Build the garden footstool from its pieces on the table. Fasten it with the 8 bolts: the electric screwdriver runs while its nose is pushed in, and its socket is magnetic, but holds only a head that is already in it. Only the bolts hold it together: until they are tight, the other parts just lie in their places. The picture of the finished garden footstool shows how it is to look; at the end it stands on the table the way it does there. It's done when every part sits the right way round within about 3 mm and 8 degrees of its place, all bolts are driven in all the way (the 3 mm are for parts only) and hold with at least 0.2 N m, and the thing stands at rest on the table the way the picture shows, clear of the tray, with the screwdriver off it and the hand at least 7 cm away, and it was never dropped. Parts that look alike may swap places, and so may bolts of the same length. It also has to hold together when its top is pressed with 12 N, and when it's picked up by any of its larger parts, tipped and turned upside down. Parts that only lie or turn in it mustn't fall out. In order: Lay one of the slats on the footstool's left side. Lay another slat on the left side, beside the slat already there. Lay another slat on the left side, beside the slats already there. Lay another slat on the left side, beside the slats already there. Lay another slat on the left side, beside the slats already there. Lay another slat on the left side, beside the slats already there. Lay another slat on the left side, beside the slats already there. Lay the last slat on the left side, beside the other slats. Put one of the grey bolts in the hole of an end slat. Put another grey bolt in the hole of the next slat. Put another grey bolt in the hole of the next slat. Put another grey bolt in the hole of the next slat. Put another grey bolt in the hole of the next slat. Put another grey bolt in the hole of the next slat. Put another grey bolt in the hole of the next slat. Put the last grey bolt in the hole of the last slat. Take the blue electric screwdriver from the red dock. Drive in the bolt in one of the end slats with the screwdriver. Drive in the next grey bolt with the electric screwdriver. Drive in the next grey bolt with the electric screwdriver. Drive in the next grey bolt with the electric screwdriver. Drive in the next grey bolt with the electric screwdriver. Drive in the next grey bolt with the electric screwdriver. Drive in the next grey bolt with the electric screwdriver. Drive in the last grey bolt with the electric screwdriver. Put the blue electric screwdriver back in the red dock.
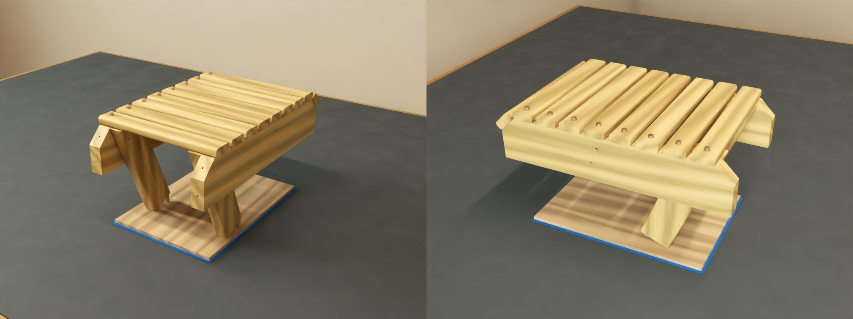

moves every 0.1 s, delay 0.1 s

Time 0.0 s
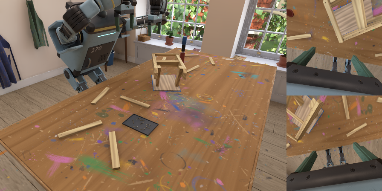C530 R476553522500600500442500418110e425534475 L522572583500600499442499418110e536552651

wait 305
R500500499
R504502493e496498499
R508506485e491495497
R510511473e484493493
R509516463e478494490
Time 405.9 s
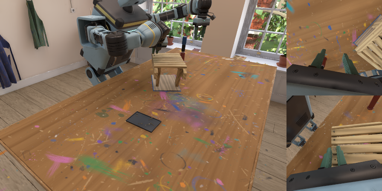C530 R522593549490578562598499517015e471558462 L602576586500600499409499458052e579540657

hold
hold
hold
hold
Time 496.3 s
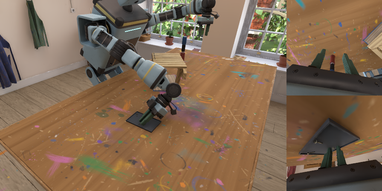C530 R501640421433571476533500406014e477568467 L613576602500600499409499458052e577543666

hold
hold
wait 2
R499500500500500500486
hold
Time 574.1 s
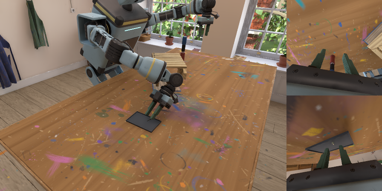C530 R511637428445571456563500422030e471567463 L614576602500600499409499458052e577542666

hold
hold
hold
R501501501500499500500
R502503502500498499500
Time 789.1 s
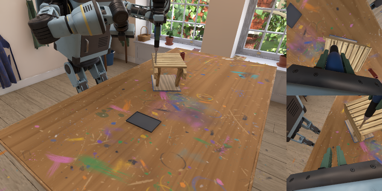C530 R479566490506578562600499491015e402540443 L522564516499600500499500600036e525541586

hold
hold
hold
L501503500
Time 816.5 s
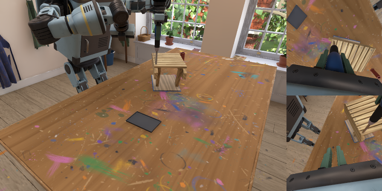C530 R479566490506578562600499491015e402540443 L522562508499600499499501600036e524524583

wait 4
L499504499
L499505499
hold
L500505499
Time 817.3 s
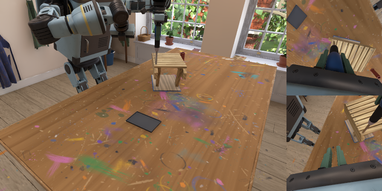C530 R479566490506578562600499491015e402540443 L521562508499600499498501600036e524524583

hold
hold
L499505499499500501500
hold
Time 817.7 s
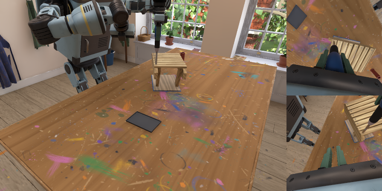C530 R479566490506578562600499491015e402540443 L522562508499600499498500600036e524525583

L499505499
hold
L500505499
L500506499
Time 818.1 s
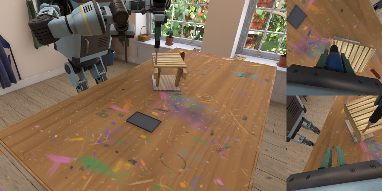C530 R479566490506578562600499491015e402540443 L521562508499600499498501600036e524525583

hold
L499505499
hold
L499505499
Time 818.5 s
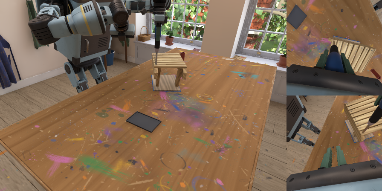C530 R479566490506578562600499491015e402540443 L521563508499600499498501600036e524525583

L499506499
hold
hold
hold
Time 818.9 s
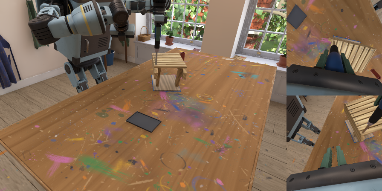C530 R479566490506578562600499491015e402540443 L521563508499600499498501600036e524525583

hold
L500506499
hold
hold
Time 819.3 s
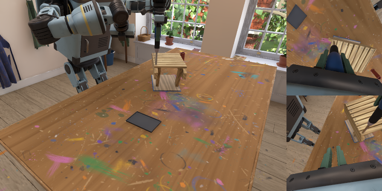C530 R479566490506578562600499491015e402540443 L522563508499600499498501600036e524525583

hold
hold
L499506499
hold
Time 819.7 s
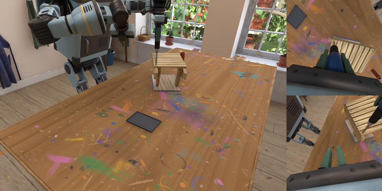C530 R479566490506578562600499491015e402540443 L522563508499600499498501600036e524525583

hold
hold
hold
hold
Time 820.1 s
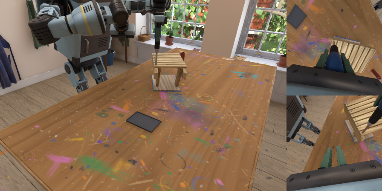C530 R479566490506578562600499491015e402540443 L522563508499600499498501600036e524525583

L499506499
hold
hold
hold
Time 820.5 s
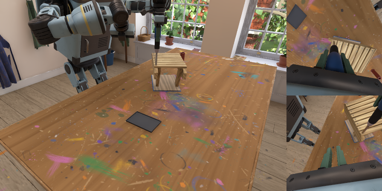C530 R479566490506578562600499491015e402540443 L521564508499600499498501600036e524526583

L499506499
hold
hold
L500507499
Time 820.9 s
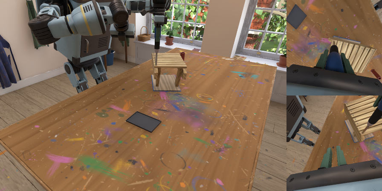C530 R479566490506578562600499491015e402540443 L521564508499600499498501600036e524526583

L500506499
hold
hold
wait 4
Le486563482
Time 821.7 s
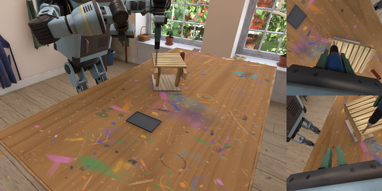C530 R479566490506578562600499491015e402540443 L521564508499600499498501600036e524526583

hold
hold
L502505500
hold
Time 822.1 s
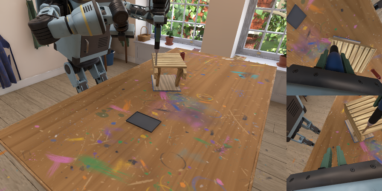C530 R479566490506578562600499491015e402540442 L522564508499600499498501600036e520540578

hold
L499506499
hold
hold
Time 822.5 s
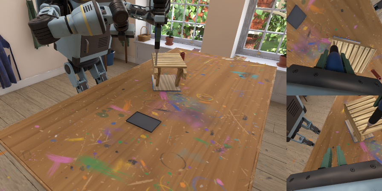C530 R479566490506578562600499491015e402540443 L522564508499600499498501600036e520540578

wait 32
L500505499
L500501499
L500495499e501494501
L500491499
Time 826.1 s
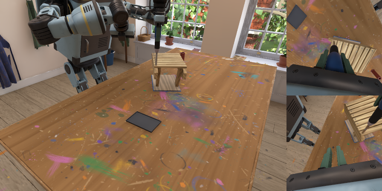C530 R479566490506578562600499491015e402540443 L522563508499600499498501600036e520539578

L500488500e502488501
L502484505e505486506
L506483512500499500500e509485512
L513485523500496500500e515485523
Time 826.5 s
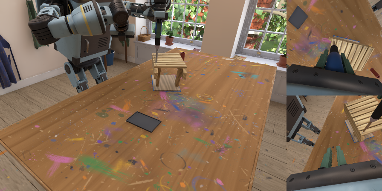C530 R479566490506578562600499491015e402540442 L523557510498600499498501600036e523534581

L518486534500493500500e519482536
L522486542500492501500e521477546
L523488546500491501500e519475550
L523491547500489500500e515476552
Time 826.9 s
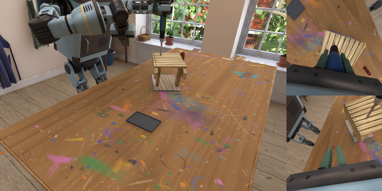C530 R479566490506578562600500491015e402540443 L531552527498600498486502599036e531525600

L522490547500488500500e510474552
L522492547501488501500e505474551
L523494547501487500500e501479548
L525494546500487500500
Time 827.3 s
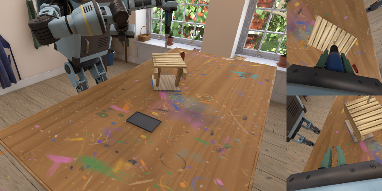C530 R479566490506578562600499491015e402540443 L541548548499600498468501595036e534515622

L525497546500487500500
L524502546500486500500e498504540
L522502545500486500500
L522504545500486500500
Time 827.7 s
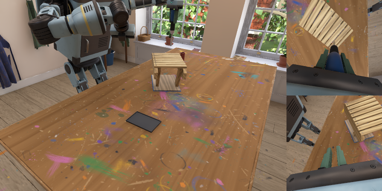C530 R479566490506578562600499491015e402540443 L551549568499600497449502586036e532516640

L523505545501486500500
L524508546501486500500
L524511546500486500500e490506533
L524514545500486500500
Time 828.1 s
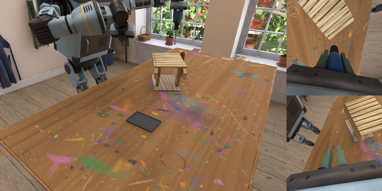C530 R479566490506578562600499491015e402540443 L562553588499600497432501573036e529520655

L523514543500487500500
L522516542500487500500
L521518543500487500500
L522518543500488500500
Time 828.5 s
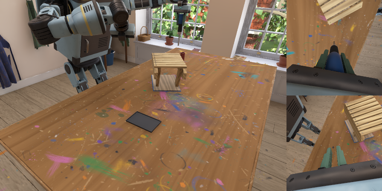C530 R479566490506578562600499491015e402540443 L571560607500600497419501558036e524524666

L523517542500488500500
L522518541501489500500
L520518540501489500500e492502512
L519518538500490500500
